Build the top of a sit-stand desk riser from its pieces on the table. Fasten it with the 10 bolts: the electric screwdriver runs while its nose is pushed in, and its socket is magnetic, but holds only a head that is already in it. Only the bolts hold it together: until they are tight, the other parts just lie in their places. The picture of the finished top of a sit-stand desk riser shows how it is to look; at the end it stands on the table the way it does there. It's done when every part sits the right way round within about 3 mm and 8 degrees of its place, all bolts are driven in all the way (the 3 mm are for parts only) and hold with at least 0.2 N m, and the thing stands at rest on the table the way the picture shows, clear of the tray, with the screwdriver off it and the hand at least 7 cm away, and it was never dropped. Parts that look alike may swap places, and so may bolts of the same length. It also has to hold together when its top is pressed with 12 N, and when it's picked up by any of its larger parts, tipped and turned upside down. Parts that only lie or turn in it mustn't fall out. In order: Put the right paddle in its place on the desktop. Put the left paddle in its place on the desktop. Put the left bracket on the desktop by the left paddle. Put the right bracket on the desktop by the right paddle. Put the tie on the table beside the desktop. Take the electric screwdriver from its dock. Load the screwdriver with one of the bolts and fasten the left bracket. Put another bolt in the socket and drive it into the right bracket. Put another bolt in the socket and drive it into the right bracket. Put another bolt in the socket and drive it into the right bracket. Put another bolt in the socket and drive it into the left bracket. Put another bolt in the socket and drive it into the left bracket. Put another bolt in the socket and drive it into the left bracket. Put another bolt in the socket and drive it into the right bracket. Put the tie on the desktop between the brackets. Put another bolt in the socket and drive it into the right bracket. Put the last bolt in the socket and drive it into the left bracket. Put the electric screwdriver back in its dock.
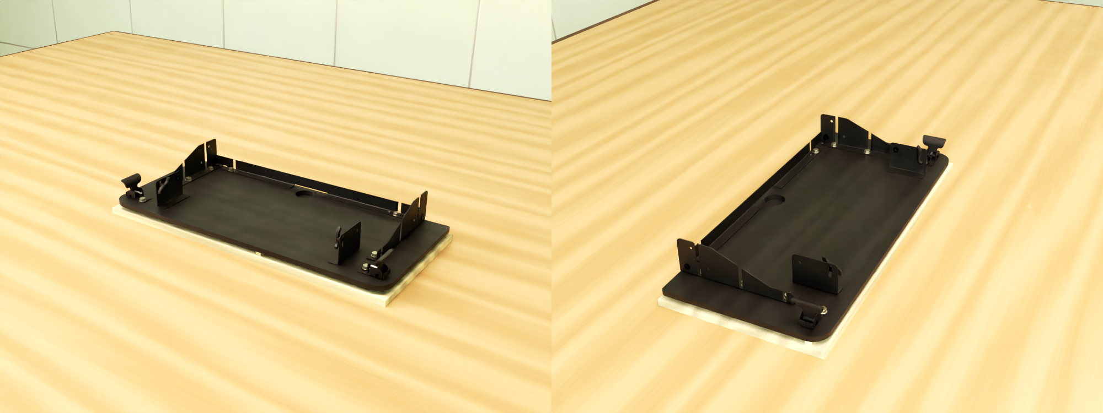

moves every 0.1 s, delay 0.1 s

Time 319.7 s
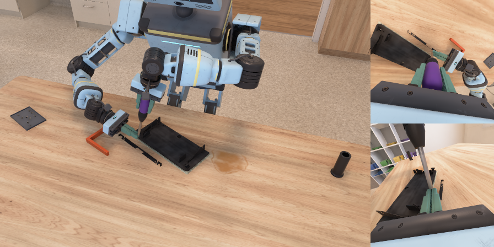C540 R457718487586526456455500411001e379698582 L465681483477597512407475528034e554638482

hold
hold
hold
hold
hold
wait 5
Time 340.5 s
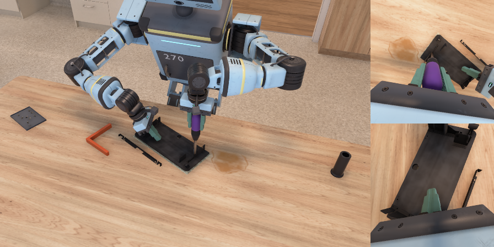C540 R476730496553585494487500401000e388683549 L513695475500600500404500529034e590641485

hold
L500501500
hold
L500499500
hold
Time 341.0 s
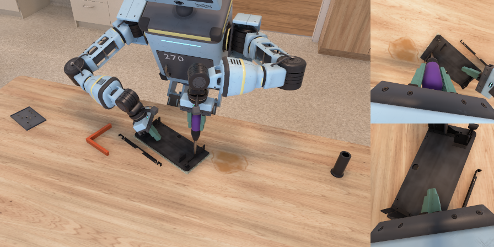C540 R476730496553585494487500401000e388683549 L513695475500600500404500529034e590641485

hold
hold
hold
hold
hold
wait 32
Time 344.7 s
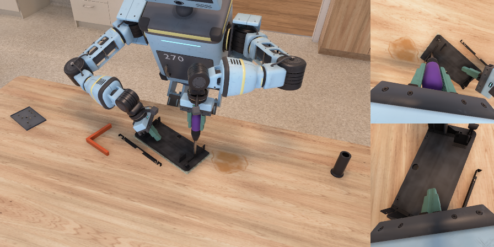C540 R476730496553585494487500401000e388683549 L513695475500600500404500529034e590641485

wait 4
R500501500
R500502500 L500500500
R500502500 L500500501
R500502500
R500503500
L500500500
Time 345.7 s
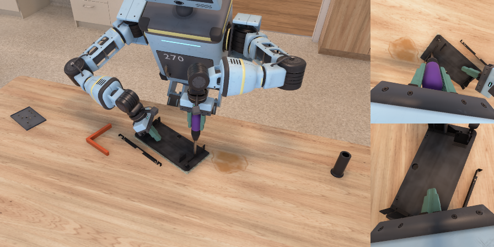C540 R476731496553585494487500401000e388683549 L513695475500600500404500530034e590641485

R500504500 L500500499
hold
L501500499
R500505500
hold
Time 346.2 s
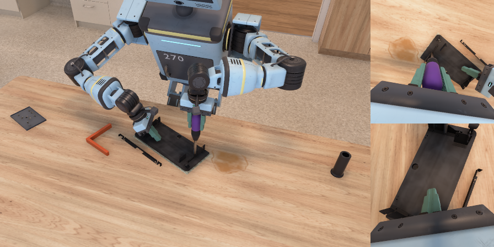C540 R476731496553584493487500401000e388683550 L513695475499600500404499530034e590641485

L501501500
L501501501
hold
L500501500
hold
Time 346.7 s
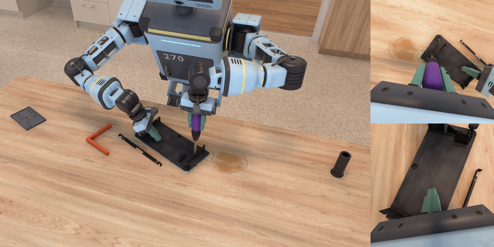C540 R476731496553584493487500401000e388683550 L514695475499600499404499529034e590641485

hold
L500502500
L500504500
L500505499
L500505499
hold
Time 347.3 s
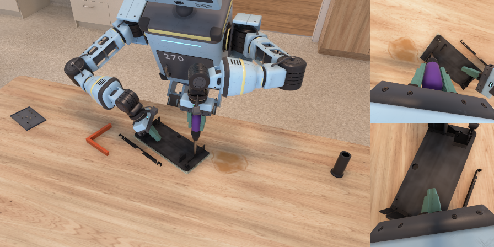C540 R476731496553584493487500401000e388683550 L513695475499600500404500529034e590641485

hold
hold
L500504500
hold
hold
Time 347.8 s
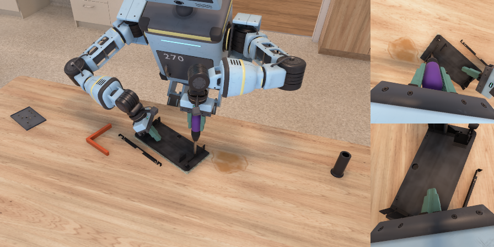C540 R476731496553584493487500401000e388683550 L513696475500600500404500529034e590641485

L500504500
hold
L500504500
hold
L500505500
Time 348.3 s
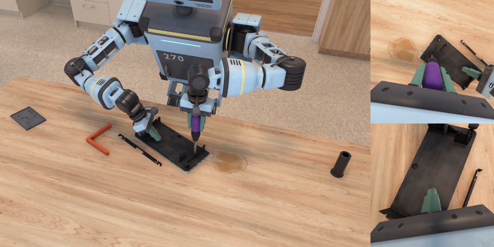C540 R476731496553584493487500401000e388683550 L513696475500600500404500529034e590641485

hold
L500504499
hold
hold
hold
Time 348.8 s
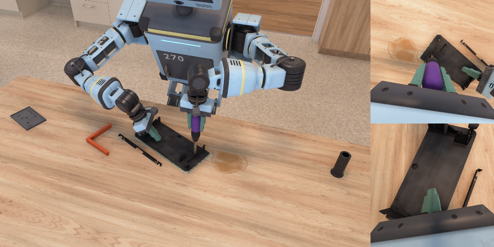C540 R476731496553584493487500401000e388683550 L513696475500600500404500529034e590642485

hold
hold
hold
L500504500
hold
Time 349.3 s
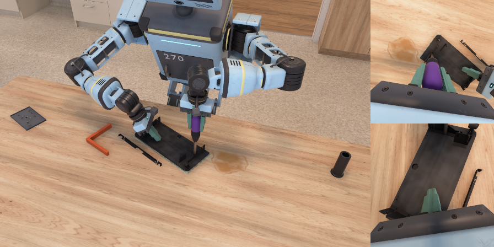C540 R476731496553584493487500401000e388683550 L513696475500600500404500529034e590642485

hold
L500504499
L500505499
hold
hold
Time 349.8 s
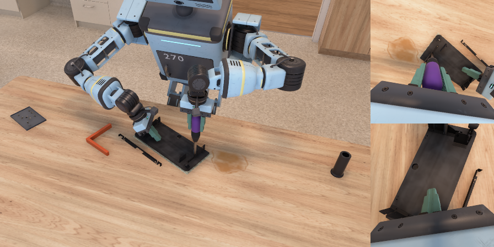C540 R476731496553584493487500401000e388683550 L513696475500600500404500528034e590642485

hold
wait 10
L500503500
L500500500
L500498500
L501499500
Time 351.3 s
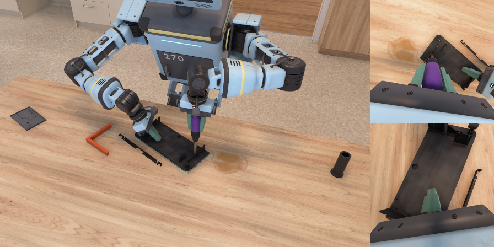C540 R476731496553584493487500401000e388683550 L513696475500600500404500529034e590642485

L501500500
L500500500
hold
hold
hold
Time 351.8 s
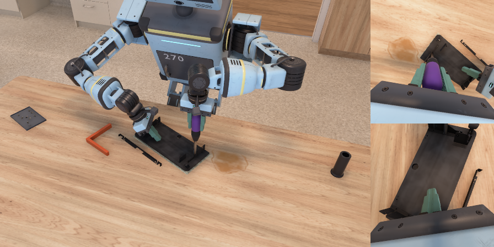C540 R476731496553584493487500401000e388683550 L513696475500600500404500529034e590641485

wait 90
L500498500
L500496500
L500492500
L499488500
L498485500
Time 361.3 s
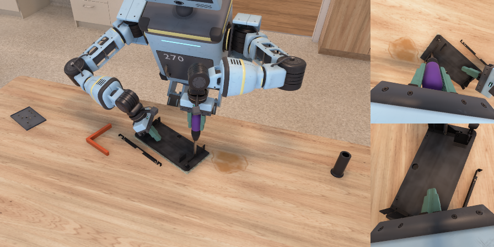C540 R476731496553584493487500401000e388683550 L513694475500600500404500529034e590641485

L498481500
L499480500
R500504500 L500484500
R500500500 L500491500
R498494500 L498497499
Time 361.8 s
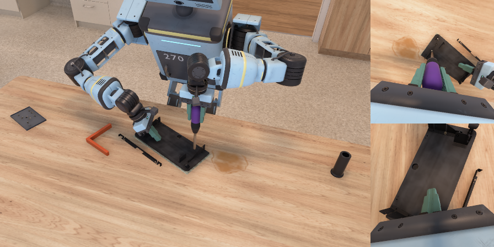C540 R476731496553584493487500401000e388683550 L513685475500600500404500529034e589637485

R493482501503504501500 L492498500501500501500
R485471503506510501500 L484497502501500502500
R475469507509516501500 L472495504502500504500e480496496
R466471511513521502500e479480516 L463494505503500505500
R461475512515525502500 L458493505503500506500e470498495
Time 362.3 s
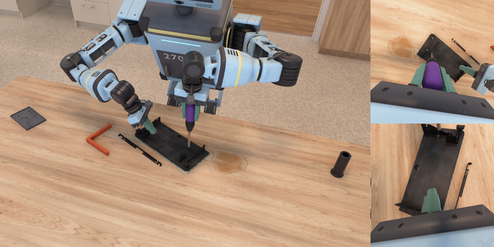C540 R470720498551586493473508404000e384676552 L506684476497600502404496529034e584636484

R459481514516527502500 L457495506503500506500
R457479510514528502500 L456489505502500507500
R457487512515528503514 L458496506503500506500
R457488511514527503506 L459493505503500507500
R457489511513528502503 L463493505503500506500
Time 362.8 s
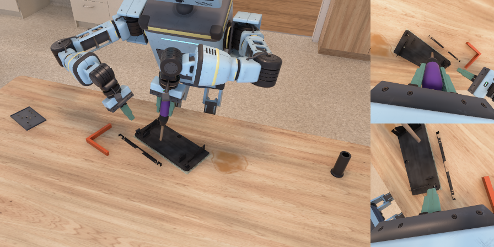C540 R447709504543590494430530435003e372667565 L482680479485599508406484529034e566636482

R458491512513528502500 L471494505502500504500
R459494513513528503505 L480495504501500503500
R459495513513529503500 L488496502501500503500
R459495512512529503500 L494498501e497497501
R458497511511529503500e492491524 L497499501
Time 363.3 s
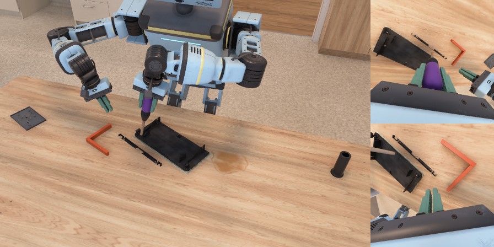C540 R424704511536593495407536490005e365660580 L468678481478597512407475528034e555637482

R458500511510529503503 L497499501e498498500
R458502512510529503500
R458500510509530503503
R458503510509530503500 L500499501
R458504511509530504500
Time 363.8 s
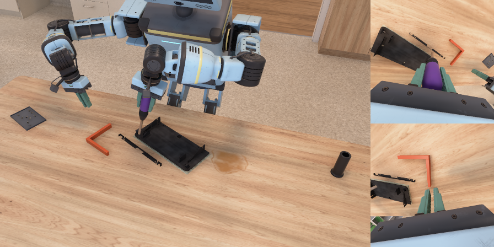C540 R400703517528596495417527548009e362657593 L466677481477597512407475528034e554636482

R458505511508530504500e499493516
R458506511507530503500
R458508512507530503500
R458510513507530503500 L500500500
R458511512506531504500
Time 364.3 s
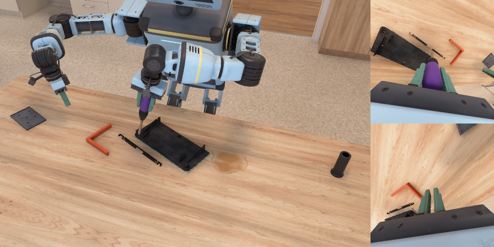C540 R377707523520598496457513589009e361654602 L466678481477597512407475528034e554636482

R457513512505531504500
R457515512505530504500
R457516512504530504500
R457517511503531504500
R458519511503531504500
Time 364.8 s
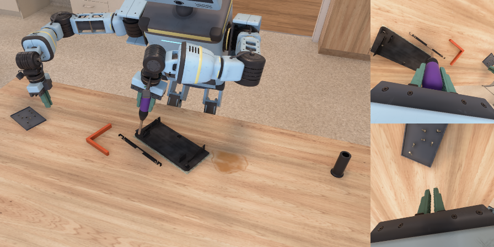C540 R353714529511599497514502599009e361655606 L466678481477597512407475528034e554636482

R462524511503529503500
R468529510502525503500
R476525507501519503500
R483517504501513502500
R491509502500506501500
